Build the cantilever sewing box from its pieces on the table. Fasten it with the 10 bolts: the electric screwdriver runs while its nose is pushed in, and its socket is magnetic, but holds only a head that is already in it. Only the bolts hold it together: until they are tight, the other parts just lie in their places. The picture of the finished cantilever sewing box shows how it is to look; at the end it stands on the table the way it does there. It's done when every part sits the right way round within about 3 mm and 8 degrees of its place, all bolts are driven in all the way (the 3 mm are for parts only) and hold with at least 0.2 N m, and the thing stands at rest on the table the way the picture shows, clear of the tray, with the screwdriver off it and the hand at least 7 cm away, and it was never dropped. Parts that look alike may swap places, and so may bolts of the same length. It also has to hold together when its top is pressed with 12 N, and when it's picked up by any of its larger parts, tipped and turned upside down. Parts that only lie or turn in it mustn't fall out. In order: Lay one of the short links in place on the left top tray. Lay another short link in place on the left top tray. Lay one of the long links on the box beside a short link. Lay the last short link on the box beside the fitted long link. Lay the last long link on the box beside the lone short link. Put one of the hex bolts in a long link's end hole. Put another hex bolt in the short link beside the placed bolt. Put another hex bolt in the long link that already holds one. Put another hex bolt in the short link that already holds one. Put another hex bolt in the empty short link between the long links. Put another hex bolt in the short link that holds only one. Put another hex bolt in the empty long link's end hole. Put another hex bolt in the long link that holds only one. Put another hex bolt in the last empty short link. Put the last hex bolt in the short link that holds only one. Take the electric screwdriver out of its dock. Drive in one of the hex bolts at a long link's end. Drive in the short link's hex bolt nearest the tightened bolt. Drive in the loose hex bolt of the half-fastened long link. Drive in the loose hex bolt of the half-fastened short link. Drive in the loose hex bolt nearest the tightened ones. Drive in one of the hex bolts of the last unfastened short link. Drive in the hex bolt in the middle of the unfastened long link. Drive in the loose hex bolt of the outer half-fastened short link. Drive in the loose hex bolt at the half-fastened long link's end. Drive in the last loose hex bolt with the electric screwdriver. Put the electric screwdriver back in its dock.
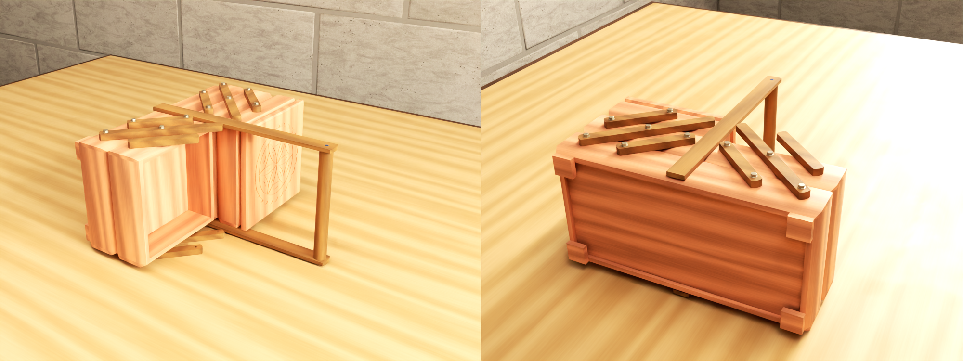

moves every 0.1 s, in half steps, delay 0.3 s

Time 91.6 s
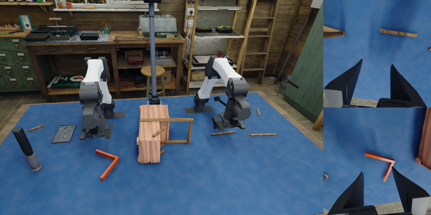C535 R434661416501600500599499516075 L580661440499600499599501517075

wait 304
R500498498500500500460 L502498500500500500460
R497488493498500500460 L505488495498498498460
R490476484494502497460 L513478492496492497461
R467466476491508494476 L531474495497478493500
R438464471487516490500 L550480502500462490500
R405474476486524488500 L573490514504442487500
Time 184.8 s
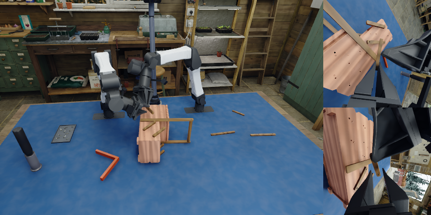C535 R488635438585549521543414529028 L484634448487575435432445451007

hold
R501500494498502502480
hold
hold
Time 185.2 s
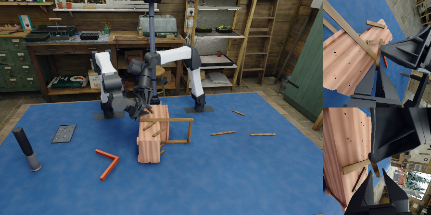C535 R491636438585549519543414529028 L484634448487575435432445451007

R500500498
hold
hold
hold
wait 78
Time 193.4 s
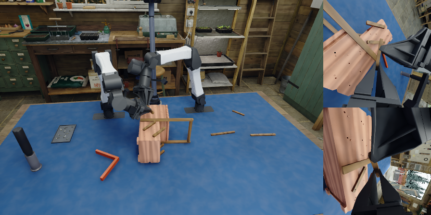C535 R491636437585550519543415529010 L484634448487574434432445451007

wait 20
L502502502503502496515
hold
hold
hold
L501502504
L501500506
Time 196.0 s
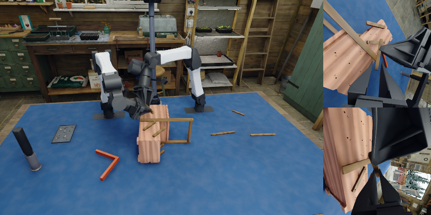C535 R491636437585550519543415529010 L484634448488575435432446451022

L501496508
L502488514
R490500498 L505480521
R469496501497502508500 L507470532
R443500511493502517500 L513462531500500498505
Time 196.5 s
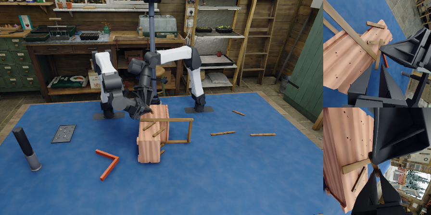C535 R491636437585550519543415529010 L484633448488575435431446451022

R417512527491504531500 L519454521501498496500
R395524547488504547500 L538452502501496492500
R376530563486502562500 L565452484504492488500
R368524565478502571500 L598460474507488483500
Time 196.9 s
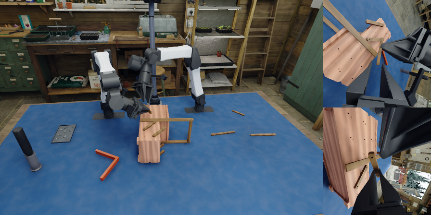C535 R487635437584552516546416530010 L484629452486575435431446452027

R371506560467500576500 L627468468510486479500
R385482544457502574500 L643472471512484478500
R411454522446504570500 L652476477512484478500
R449442500443502562500 L651482484511482482500
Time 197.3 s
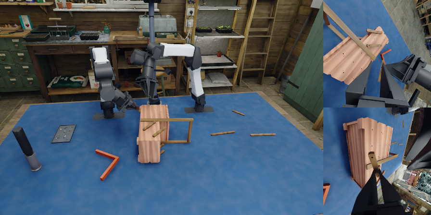C535 R472637444570571508564432536010 L492621449490575435433447449027

R497448481448498554500 L649482492511482486500
R541466474460496546500 L646480502510480491500
R577488478471492540500 L642480513509478497500
R597508488478488533500 L640480525506474503500
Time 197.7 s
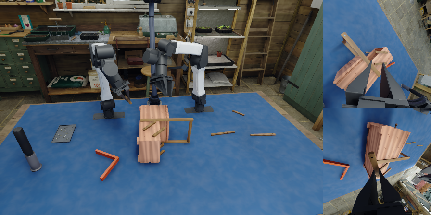C535 R463630448551586491577460550010 L511617444502577437435453440027

R613524501483486528500 L640482535503470509500
R617536515486484524500 L639488543502464514500
R615546527489484520500 L638500547499458518500
R606552536491484519500 L630524546501452520500
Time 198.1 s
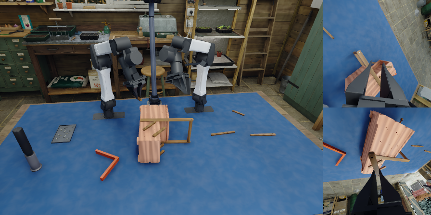C535 R476626446535591479576486564010 L536613444512578439444455430027

R590560541491486517500 L615558537507448521500
R569560538493490515500 L595590524515446519500
R542556529494494511500 L570616506521448518500
R519548517495500507500 L552632494526452514500
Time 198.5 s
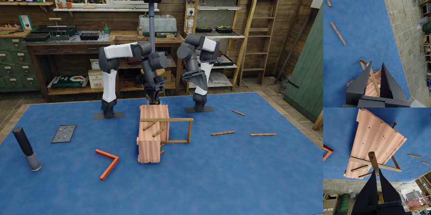C535 R494633452527594480568496573010 L558612451520579442464451421027

R505536505495502503500 L540642492528456513500
R502524500 L535646496531460511500
R504514499 L532644503531462509500
R506510499 L529642511531464507500
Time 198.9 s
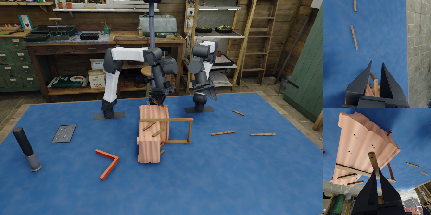C535 R500642458521596480564502577010 L571629453530587460488462408027

R508508499 L528640517529466507500
R509506497 L527636523527468507500
L522626524523470506500
L517612521517474505500
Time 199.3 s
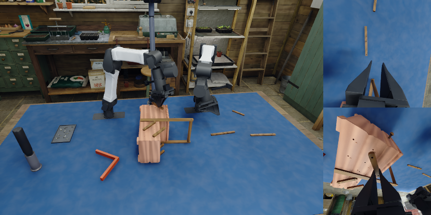C535 R499645459521596480564502577010 L578651455535592484506481402027

L512596514511480506500
L507576507505488505500
L504558499
L503542492
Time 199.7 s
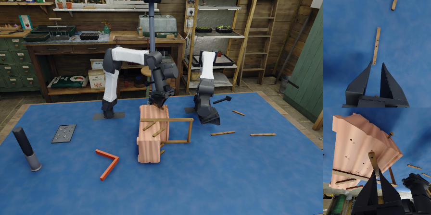C535 R500646459521596479564502576010 L582670460535593504520497402027

L504530490
L506522491
L505516493
L503514494498502502500
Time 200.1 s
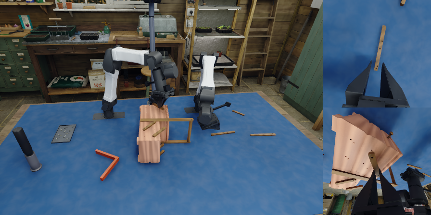C535 R500646459521595479564502576010 L584678461534594508524500403027

hold
hold
L501504496
hold
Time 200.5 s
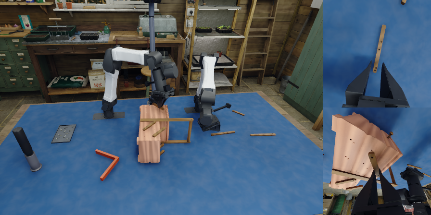C535 R500646459521595479564502576010 L585680461534594507524499403027

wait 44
R501500496 L498504498
R499508494 L500510498
R499516494 L503518496500502500500
R501516492 L505528497500502498500
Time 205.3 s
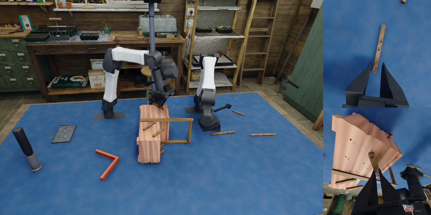C535 R500646459521595479564502576010 L585681461534594507524498403027

R503512492 L505534497
L505534495
L505530493496504497500
R505498495 L506522491
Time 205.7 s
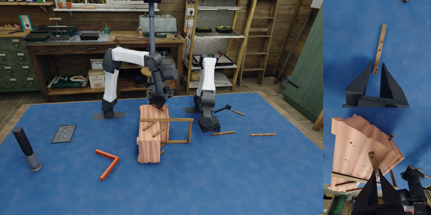C535 R499648459520596480565502576010 L585682461534594508524499403027

L504516490
L504510490496502497500
hold
hold
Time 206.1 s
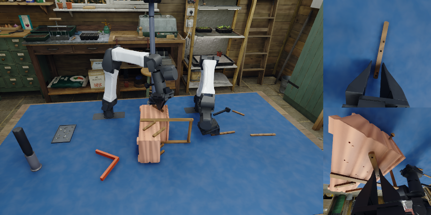C535 R500649459521595479565502576010 L585687462534594508524500403027

L503500496498502498480
L503500496
hold
hold
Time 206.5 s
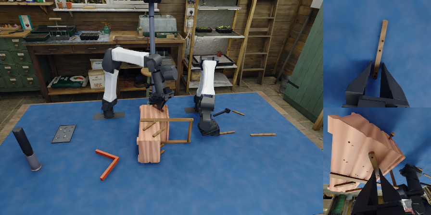C535 R500649459521595479565502576010 L585688461534594507523498403027

hold
L504500499500500498496
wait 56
R502500498
R502504498
R502506498
R502506498
R505504497
